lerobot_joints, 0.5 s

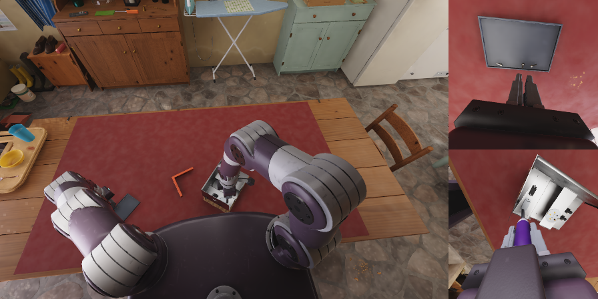R joints -27 16 84 70 0 11 -63, 308 -63 965, 0 0 -100, 100 -1 0, 30. L joints 47 99 4 50 0 23 -2, 384 534 810, 5 5 -100, -70 71 0, 9. Torso joints 932. Base. Camera 10 -6 1795, 53 -7 -84, -13 -99 0
{"right_j1.pos": -26.7, "right_j2.pos": 15.7, "right_j3.pos": 83.7, "right_j4.pos": 69.8, "right_j5.pos": -0.3, "right_j6.pos": 11.5, "right_j7.pos": -63.0, "right_grip.pos": 32, "left_j1.pos": 46.8, "left_j2.pos": 99.2, "left_j3.pos": 4.2, "left_j4.pos": 49.8, "left_j5.pos": -0.1, "left_j6.pos": 22.7, "left_j7.pos": -2.1, "left_grip.pos": 10, "t1.pos": 932.4, "forward.pos": 0.0, "left.pos": 0.0, "turn_left.pos": 0.0}

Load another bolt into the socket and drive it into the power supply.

{"right_j1.pos": -26.8, "right_j2.pos": 16.2, "right_j3.pos": 84.0, "right_j4.pos": 69.5, "right_j5.pos": -1.4, "right_j6.pos": 10.9, "right_j7.pos": -61.8, "right_grip.pos": 22, "left_j1.pos": 46.8, "left_j2.pos": 99.2, "left_j3.pos": 4.2, "left_j4.pos": 49.8, "left_j5.pos": -0.1, "left_j6.pos": 22.7, "left_j7.pos": -2.0, "left_grip.pos": 10, "t1.pos": 932.1, "forward.pos": 0.1, "left.pos": -0.1, "turn_left.pos": 0.0}
